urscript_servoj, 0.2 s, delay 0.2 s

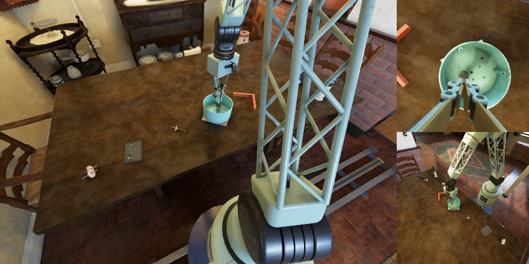R joints 18 29 122 -1 29 -30, 628 -198 94, 0 -1 -100, -21 98 -1, 3. Torso joints 7. Base. Camera 49 180 669, 56 -25 -79, -41 -91 0
servoj([0.3165, 0.5097, 2.1207, -0.0115, 0.4976, -0.5187])
rq_move(251)
set_torso([0.007])
set_base([0.000, 0.000, 0.0000])

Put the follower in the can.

servoj([0.3167, 0.5127, 2.1218, -0.0114, 0.4928, -0.5192])
rq_move(255)
